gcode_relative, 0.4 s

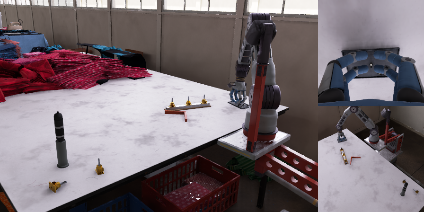R 682 -344 21, 1 4 -100, 94 -34 0, 11, tips 18 -14 130, 18 14 131, -18 14 131, -18 -14 131. Base. Camera -363 1299 635, 70 -63 -33, -66 -75 2

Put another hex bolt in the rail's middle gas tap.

G91 G1 X0.5 Y-0.9 Z-4.9 A-0.2 B0.0 C0.1 S11.6
